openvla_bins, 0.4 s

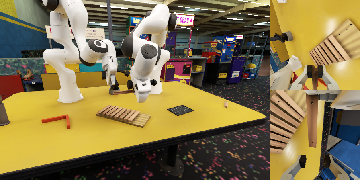R -121 -28 728, 18 92 -34, 24 -38 -89, 38. L 1 5 745, -19 56 81, 23 82 -52, 11. Camera 401, 1 -95 -30

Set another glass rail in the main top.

128 122 128 112 129 124 121 128 122 125 143 127 133 0
